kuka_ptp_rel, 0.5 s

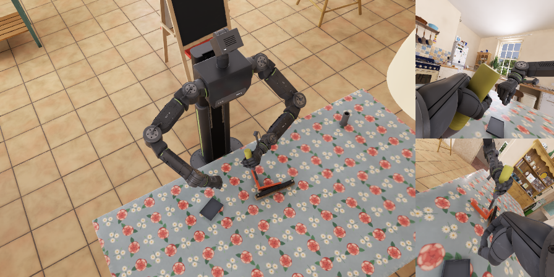R joints 71 70 -86 92 122 -59 -75, 473 -302 902, 1 5 -100, 14 99 5, 0, tips 14 34 90, 16 42 91, 5 38 53, -9 36 47, -19 35 43. L joints 47 29 -78 101 5 0 103, 453 -128 959, -18 -91 -38, -84 34 -42, 0, tips 14 -39 99, 18 -43 106, 5 -34 100, -10 -38 103, -22 -42 91. Torso joints 733. Base. Camera 1294 -691 2513, -55 25 -80, 49 87 -6

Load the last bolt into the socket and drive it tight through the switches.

R: PTP_REL {A1 0.00, A2 0.06, A3 0.00, A4 0.04, A5 0.02, A6 0.01, A7 -0.03}
R: GRIP(0.3)
L: PTP_REL {A1 7.84, A2 -0.71, A3 -1.24, A4 -12.03, A5 13.24, A6 1.64, A7 10.51}
